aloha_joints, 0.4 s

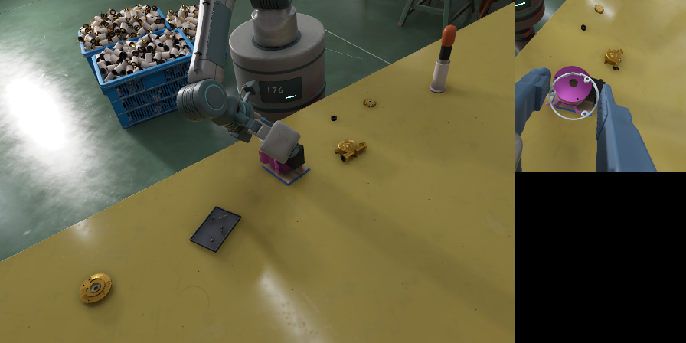R joints 12 52 70 29 91 28, 611 1 149, -36 57 -74, 76 64 12, 66. Torso joints 109. Base. Camera 1356 32 781, -70 -10 -71, -1 99 -13
[0.206, 0.902, 1.218, 0.507, 1.594, 0.482, 0.74, 0.109, 0.000, 0.000, 0.000]

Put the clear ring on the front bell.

[0.266, 0.898, 1.271, 0.574, 1.550, 0.550, 0.67, 0.109, 0.000, 0.000, 0.000]
